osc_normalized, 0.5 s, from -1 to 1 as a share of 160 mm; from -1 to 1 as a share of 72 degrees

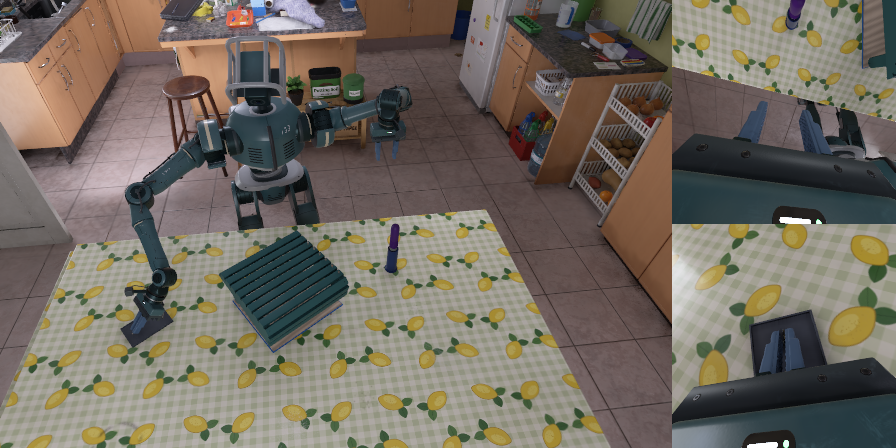R 535 -592 19, 29 -66 -70, -92 -40 0, 7. L 389 352 404, 0 0 -100, -18 -98 0, 46. Base. Camera 1523 -181 1283, -69 21 -70, 31 95 -2

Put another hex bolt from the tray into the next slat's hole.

[-0.005, 0.013, 0.106, 0.000, 0.000, 0.000, 1.00, 0.000, 0.000, 0.000, 0.000, 0.000, 0.000, 0.17, 0.000, 0.000, 0.000]
